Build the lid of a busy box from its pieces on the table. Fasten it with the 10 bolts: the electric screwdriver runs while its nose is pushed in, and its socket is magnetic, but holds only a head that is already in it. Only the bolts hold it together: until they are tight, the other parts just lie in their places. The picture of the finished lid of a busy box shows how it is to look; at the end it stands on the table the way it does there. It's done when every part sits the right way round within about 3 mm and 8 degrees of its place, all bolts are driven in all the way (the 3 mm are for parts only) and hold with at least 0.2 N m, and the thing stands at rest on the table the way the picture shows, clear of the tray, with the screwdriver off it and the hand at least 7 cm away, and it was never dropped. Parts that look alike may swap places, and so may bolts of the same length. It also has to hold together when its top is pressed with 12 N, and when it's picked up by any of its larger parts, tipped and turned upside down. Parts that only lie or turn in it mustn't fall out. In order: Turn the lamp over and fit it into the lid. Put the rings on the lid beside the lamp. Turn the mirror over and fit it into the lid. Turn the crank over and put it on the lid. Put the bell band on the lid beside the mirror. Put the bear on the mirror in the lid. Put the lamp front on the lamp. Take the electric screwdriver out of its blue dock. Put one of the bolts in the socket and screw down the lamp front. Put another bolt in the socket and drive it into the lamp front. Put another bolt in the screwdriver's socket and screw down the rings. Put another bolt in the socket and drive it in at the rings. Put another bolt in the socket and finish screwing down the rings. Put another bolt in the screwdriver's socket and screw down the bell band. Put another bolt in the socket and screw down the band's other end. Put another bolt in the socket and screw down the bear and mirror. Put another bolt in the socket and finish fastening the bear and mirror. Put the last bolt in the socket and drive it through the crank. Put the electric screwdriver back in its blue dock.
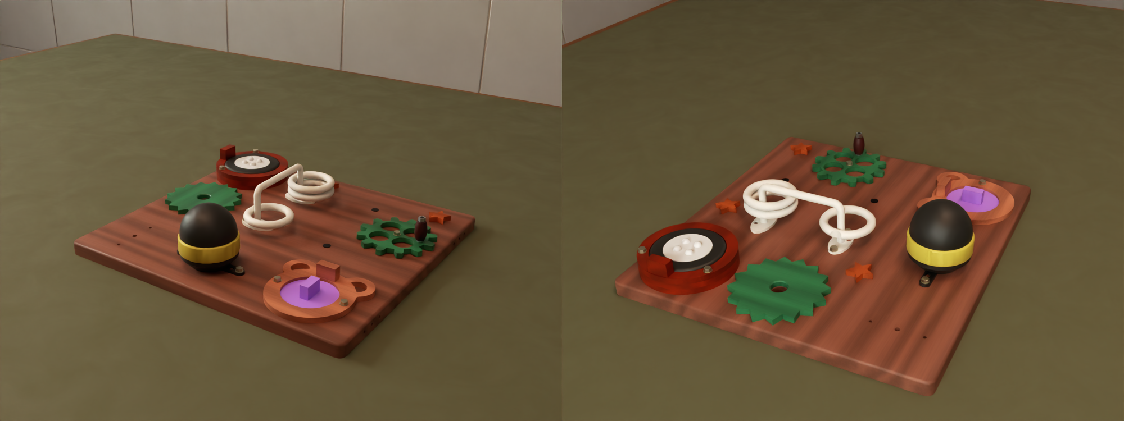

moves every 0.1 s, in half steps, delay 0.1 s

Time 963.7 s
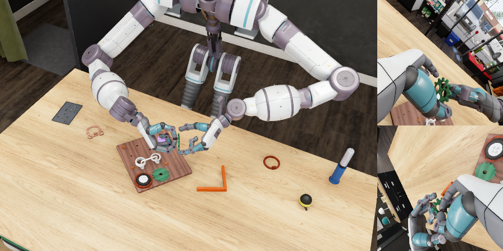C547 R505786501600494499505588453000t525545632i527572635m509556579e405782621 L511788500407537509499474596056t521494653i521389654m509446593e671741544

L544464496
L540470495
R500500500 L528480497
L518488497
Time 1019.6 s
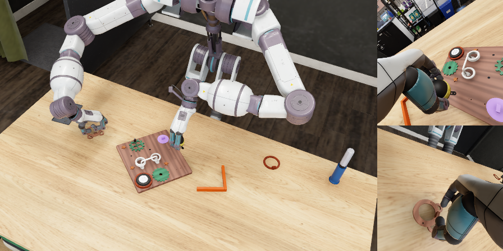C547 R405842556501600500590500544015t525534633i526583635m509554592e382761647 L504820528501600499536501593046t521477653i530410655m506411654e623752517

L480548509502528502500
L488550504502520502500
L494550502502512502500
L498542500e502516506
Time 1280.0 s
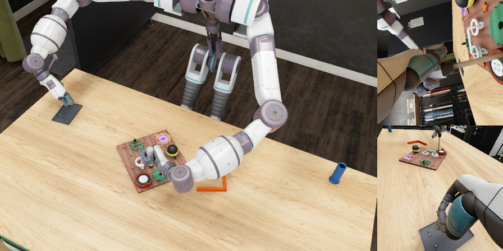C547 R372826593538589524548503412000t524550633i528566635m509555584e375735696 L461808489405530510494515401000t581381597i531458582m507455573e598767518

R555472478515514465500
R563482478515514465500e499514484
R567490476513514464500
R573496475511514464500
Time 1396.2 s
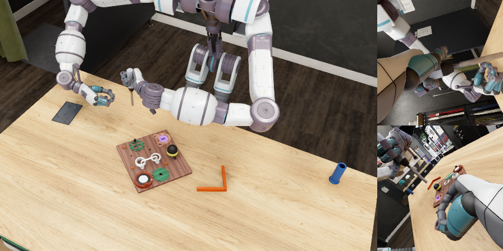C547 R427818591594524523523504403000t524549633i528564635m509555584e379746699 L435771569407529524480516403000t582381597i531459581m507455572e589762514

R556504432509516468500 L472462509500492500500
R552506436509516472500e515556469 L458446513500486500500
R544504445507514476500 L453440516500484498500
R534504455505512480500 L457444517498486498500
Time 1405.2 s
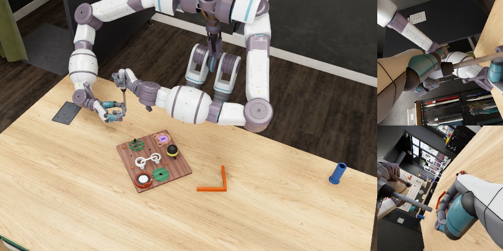C547 R444818571599493508509508401000t525549633i528564635m509555584e385766689 L425777572405529510494515401000t582381597i531459581m507455572e583763515

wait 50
L502500500
L504502500500504498500
L506508498500506498500
L506512498500506498500
L504514498500506500500
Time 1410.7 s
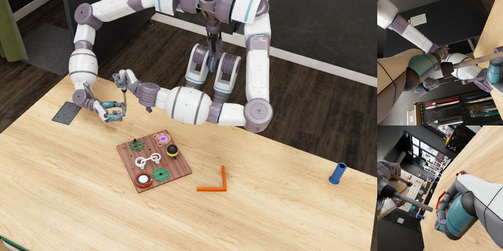C547 R444818571599493508509508401000t525549633i528564635m509555584e385766689 L426778572405529513491515402000t582381597i531459581m507455572e583764515

L502512500
L500510500
hold
hold
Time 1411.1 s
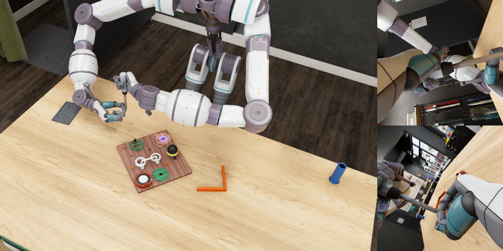C547 R444818571599493508509508401000t525549633i528564635m509555584e385766689 L427780572405529515489515402000t582381597i531459581m507455572e583766516

Rt500503498
hold
R500498500 L500500502
hold
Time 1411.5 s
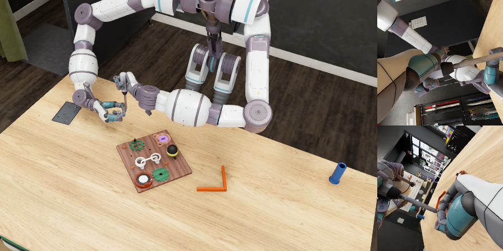C547 R444818571599493508509508401000t525549633i528564635m509555584e385766689 L427780572405529515489515402000t582381597i531459581m507455572e583766516

L500500502
L500502502
hold
L500500500
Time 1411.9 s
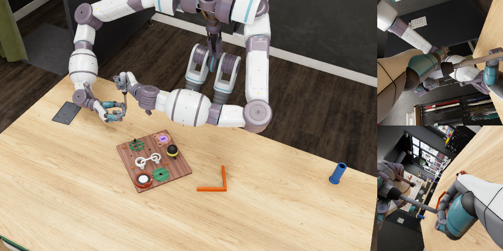C547 R444818571599493508509508401000t524549633i528564635m509555584e385766689 L427780572405529515489515402000t582381597i531459581m507455572e583766516

L500498498
L500500498
hold
L500502500
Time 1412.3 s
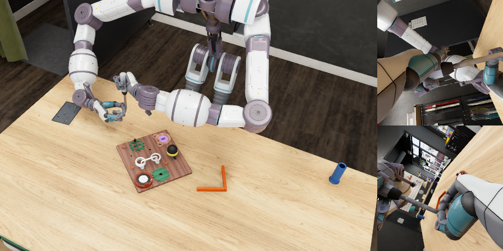C547 R444818571599493508509508401000t524549633i528564635m509555584e385766689 L426781572405529515489515402000t582381597i531459581m507455572e583767516

L500502500
hold
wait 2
L500496500
L500492500
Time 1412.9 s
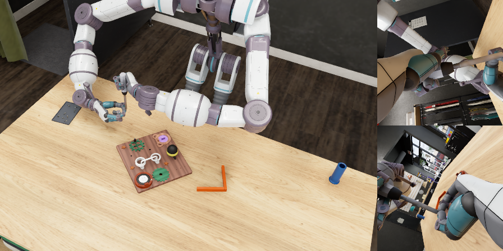C547 R444818571599493508509508401000t524549633i528564635m509555584e385766689 L426781572405529515490515402000t582381597i531459581m507455572e583766516

L500488500
L502482500
L500474500
L500470500
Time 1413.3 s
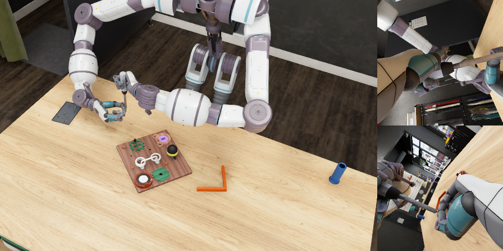C547 R444818571599493508509508401000t524549633i528564635m509555584e384766689 L426779572405529515489515402000t582381597i531459581m507455572e583766516

Rt500502499 L500472500500500498500
L502480500
L500488500
hold
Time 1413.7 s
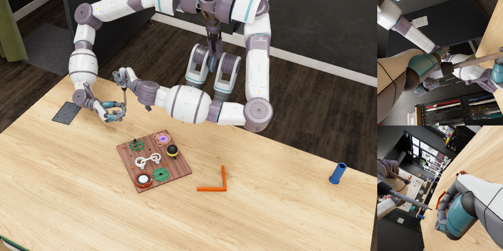C547 R444818571599493508509508401000t524549633i528564635m509555584e384766689 L427773572405529515489515402000t582381597i531459581m507455572e583762514

hold
hold
hold
hold
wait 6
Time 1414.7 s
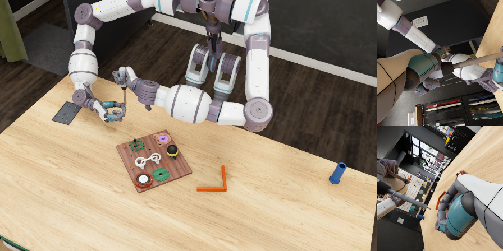C547 R444818571599493508509508401000t524549633i528564635m509555584e384766689 L426773572405529515489515402000t582381597i531459581m507455572e583762514

hold
hold
hold
hold
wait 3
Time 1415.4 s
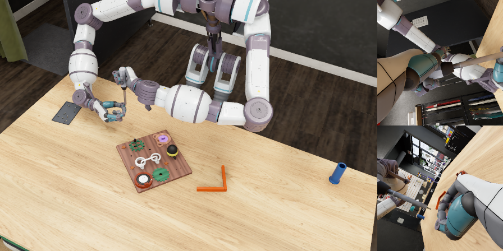C547 R444818571599493508509508401000t524549633i528564635m509555584e384766689 L426773572405529515489515402000t582381597i531459581m507455572e583762514

hold
hold
hold
hold
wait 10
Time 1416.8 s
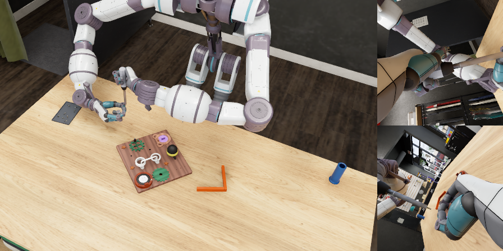C547 R444818571599493508509508401000t524549633i528564635m509555584e384766689 L426773572405529515489515402000t582381597i531459581m507455572e583762514

hold
hold
hold
hold
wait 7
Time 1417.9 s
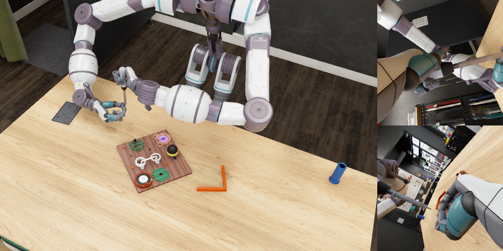C547 R444818571599493508509508401000t524549633i528564635m509555584e384766689 L426773572405529515489515402000t582381597i531459581m507455572e583762514

hold
hold
hold
hold
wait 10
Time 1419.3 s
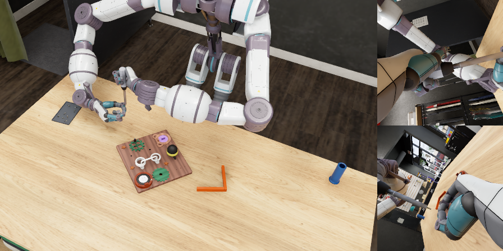C547 R444818571599493508509508401000t524549633i528564635m509555584e384766689 L426773572405529515489515402000t582381597i531459581m507455572e583762514

hold
hold
hold
hold
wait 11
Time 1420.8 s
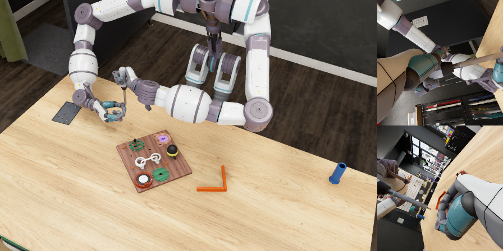C547 R444818571599493508509508401000t524549633i528564635m509555584e384766689 L426773572405529515489515402000t582381597i531459581m507455572e583762514

hold
hold
hold
hold
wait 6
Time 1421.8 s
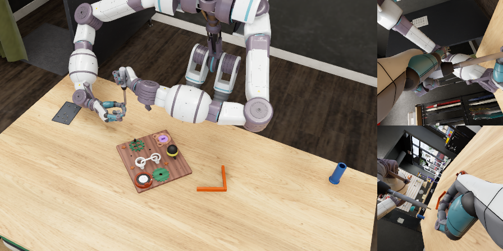C547 R444818571599493508509508401000t524549633i528564635m509555584e384766689 L426773572405529515489515402000t582381597i531459581m507455572e583762514

hold
hold
hold
hold
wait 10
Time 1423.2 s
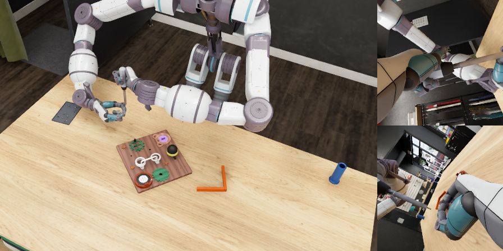C547 R444818571599493508509508401000t524549633i528564635m509555584e384766689 L426773572405529515489515402000t582381597i531459581m507455572e583762514

hold
hold
hold
hold
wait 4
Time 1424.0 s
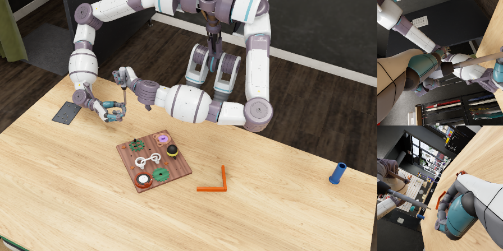C547 R444818571599493508509508401000t524549633i528564635m509555584e384766689 L426773572405529515489515402000t582381597i531459581m507455572e583762514

hold
hold
hold
hold
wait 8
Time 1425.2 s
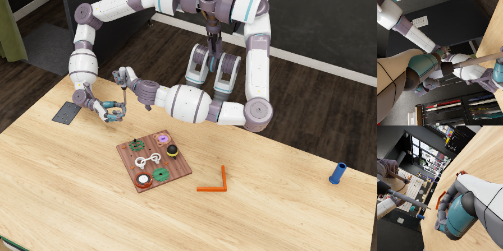C547 R444818571599493508509508401000t524549633i528564635m509555584e384766689 L426773572405529515489515402000t582381597i531459581m507455572e583762514

hold
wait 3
R498502500 L502498494
R492506500 L504496486
R482508499 L509492466
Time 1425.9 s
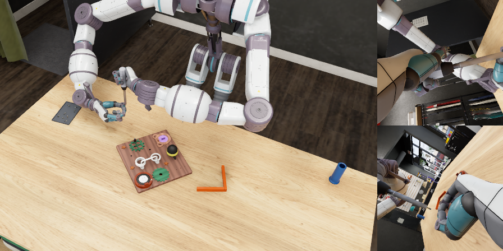C547 R443818571599493508509508401000t524549633i528564635m509555584e385766689 L427773571405529515489515402000t582381597i531459581m507455572e583762514

R472508497500498502500 L514490442
R460504491498492508500t500501499i500499499 L519492421500498498500
R451498478493482516500t500497500i500504500m500500503 L521502411500496498500
R441494470491474522500t500494500i499509500 L523510405500494500500
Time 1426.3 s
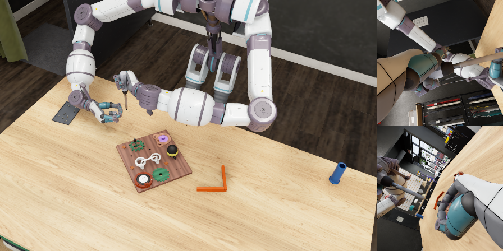C547 R437820570599497512512507401000t524549633i528564635m509555584e384766684 L430771559405529514490515402000t582381597i531459581m507455572e589761514

R437494466489472526500t500493501i499510501m500498506 L524518399500492500500
R435494466489472526500i499507500m500499506 L524520397500492498500
R437494466489472526500 L524518395500492498500
R435494466489472526500 L524520397500490498500
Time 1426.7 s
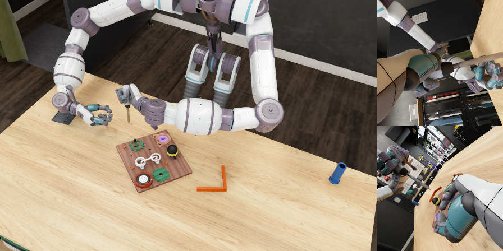C547 R424819564594514530530504405002t524542633i527575635m509554592e382766670 L435775538405529509495515401000t582381597i531459581m507455572e595763515

R435496466487472526500t500499500 L522522397500490498500
R435494466487470526500 L522526399500490498500
R437494468489470526500 L523524401498490500500
R441494474487472526500 L525526403498490500500
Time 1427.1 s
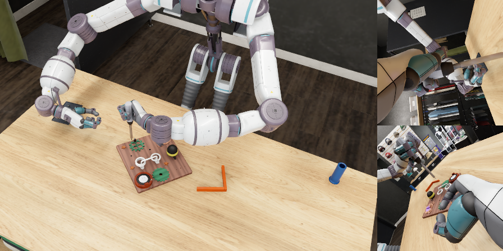C547 R410819558583533545547503412003t524541633i527575635m509554593e382764653 L439780517404529504501516401000t582381597i531459581m507455572e598764516

R445496484485472526500 L525522401500490498500
R444494494485472524500 L525522401500490498500
R444492500483472523500 L521522403498490498500e492490496
R446494510483472521500 L519530411498492498500
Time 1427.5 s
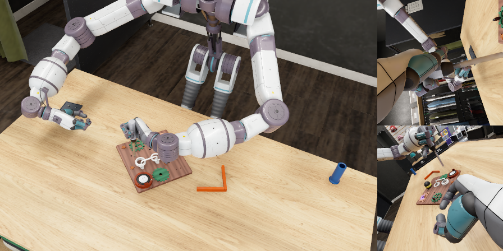C547 R399819555569548554560503420003t524541633i527576635m509554593e383761644 L444784498404529498506515401000t582381597i531459581m507455572e598764516

R447494520481470521500 L517536427500494498500
R449498530479470519500 L514548448500494498500
R453494540479472517500 L509550468
R454494546477472515500 L505548482
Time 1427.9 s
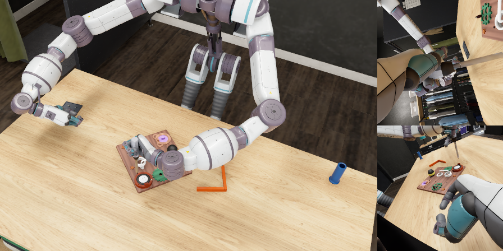C547 R386819560548566558576503435004t524541633i527575635m509554593e381754641 L448793482404529494511515402000t582381597i531459581m507455572e594766517

R456494551477472515500 L502542490
R456498551477472515500 L502532494
R456502551478472513500 L500518496
R458510549478472511500 L500510500
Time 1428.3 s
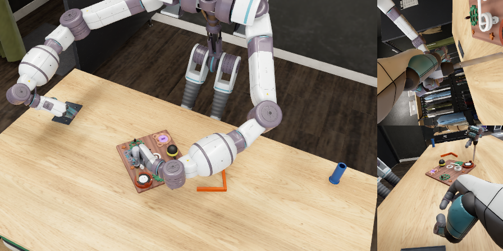C547 R376819570529579553586503450004t524541633i527575635m509554593e377750650 L449801479404529493511515402000t582381597i531459581m507455572e592769518

R460514545478472511500 L500502500
R467522541476472511500
R469532537476472509500
R473542535476474507500
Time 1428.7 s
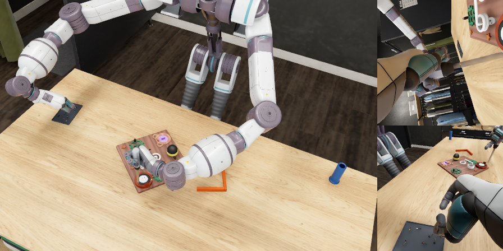C547 R368822577514588545594502465004t524541633i527575635m509554593e376748656 L448802479405529493511515402000t582381597i531459581m507455572e592769518

R479552529474474505500
R483558525474474505500 L500500500
R485558520476474505500
R487550516480478503500
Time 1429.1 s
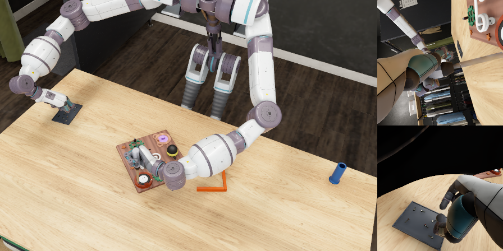C547 R363834583502596528599502485004t524541633i527575635m509554593e376749664 L448802479405529493511515402000t582381597i531459581m507455572e592769518

R490540514484484501500
R492530510488488502500
R496518508492492502500
R498510504496496502500
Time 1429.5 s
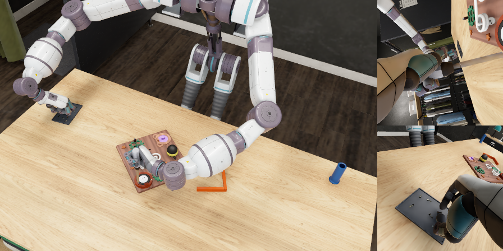C547 R360842585499598517600502497004t524541633i527575635m509554593e376751667 L448802479405529493511515402000t582381597i531459581m507455572e592769518

hold
hold
hold
hold
hold
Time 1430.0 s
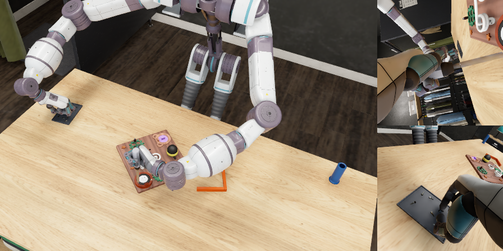C547 R360843585498599516600503497004t524541633i527575635m509554593e376751667 L448802479405529493511515402000t582381597i531459581m507455572e592769518

hold
hold
hold
hold
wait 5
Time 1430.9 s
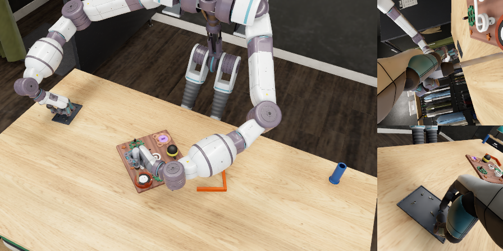C547 R360843586498599516600503497004t524541633i527575635m509554593e376751667 L448802479405529493511515402000t582381597i531459581m507455572e592769518

hold
hold
hold
hold
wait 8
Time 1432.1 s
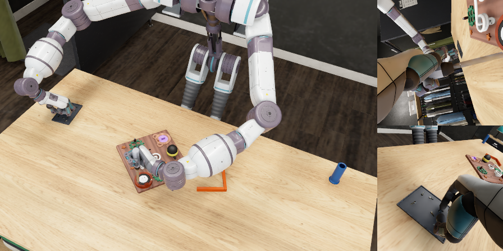C547 R360843586498599516600503497004t524541633i527575635m509554593e376751667 L448802479405529493511515402000t582381597i531459581m507455572e592769518

hold
hold
hold
hold
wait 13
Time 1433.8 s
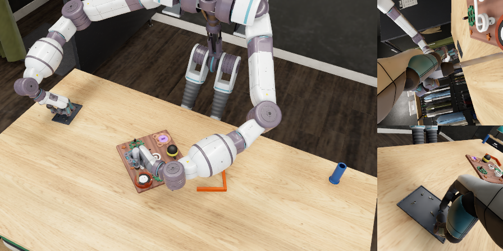C547 R360843586498599516600503497004t524541633i527575635m509554593e376751667 L448802479405529493511515402000t582381597i531459581m507455572e592769518

hold
hold
hold
hold
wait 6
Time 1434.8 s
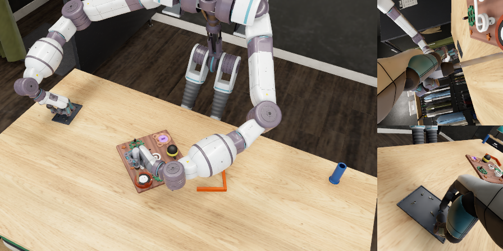C547 R360843586498599516600503497004t524541633i527575635m509554593e376751667 L448802479405529493511515402000t582381597i531459581m507455572e592769518

hold
hold
hold
hold
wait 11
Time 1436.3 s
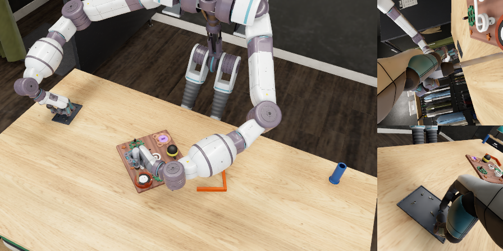C547 R360843586498599516600503497004t524541633i527575635m509554593e376751667 L448802479405529493511515402000t582381597i531459581m507455572e592769518

hold
hold
hold
hold
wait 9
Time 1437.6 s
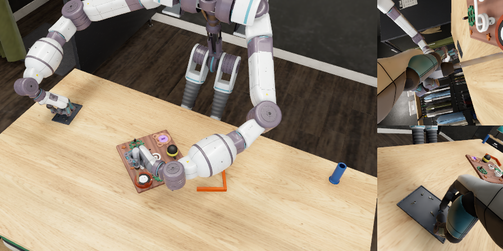C547 R360843586498599516600503497004t524541633i527575635m509554593e376751667 L448802479405529493511515402000t582381597i531459581m507455572e592769518

hold
hold
hold
hold
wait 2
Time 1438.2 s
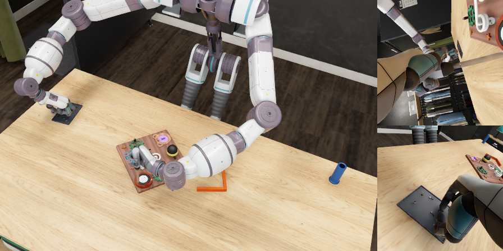C547 R360843586498599516600503497004t524541633i527575635m509554593e376751667 L448802479405529493511515402000t582381597i531459581m507455572e592769518

hold
hold
hold
hold
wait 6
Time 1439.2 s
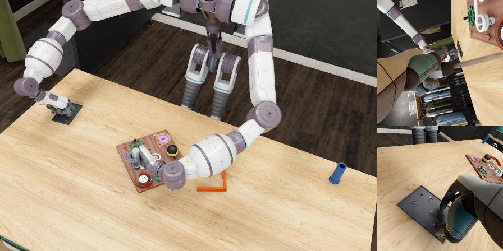C547 R360843586498599516600503497004t524541633i527575635m509554593e376751667 L448802479405529493511515402000t582381597i531459581m507455572e592769518

hold
hold
hold
hold
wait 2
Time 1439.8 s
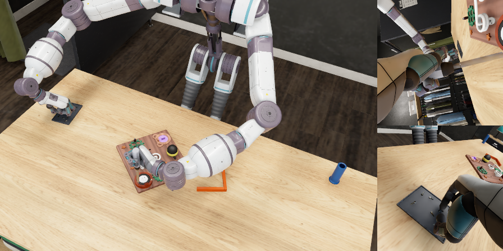C547 R360843586498599516600503497004t524541633i527575635m509554593e376751667 L448802479405529493511515402000t582381597i531459581m507455572e592769518

hold
hold
hold
hold
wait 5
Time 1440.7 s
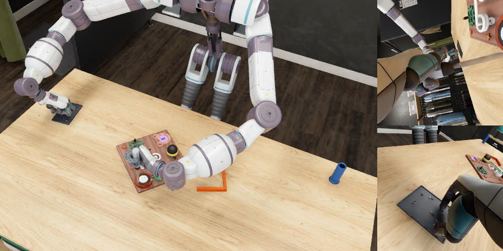C547 R360843586498599516600503497004t524541633i527575635m509554593e376751667 L448802479405529493511515402000t582381597i531459581m507455572e592769518

hold
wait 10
R500500502
R500502504 L500500500
R500506506 L500502502
